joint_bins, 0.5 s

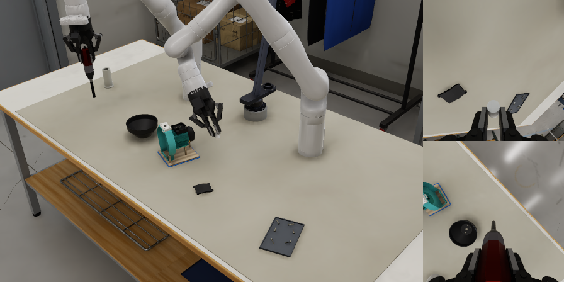R joints 1 36 -18 39 11 106 33, 599 -260 403, -1 0 -100, 71 -70 0, 30. L joints 52 35 4 96 25 77 84, 390 151 177, 7 61 -79, -60 66 46, 14. Camera 1416 1238 1095, -57 -61 -54, -71 70 -4

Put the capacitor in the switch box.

128 128 128 128 128 128 128 57 227 162 229 94 95 122 43 20
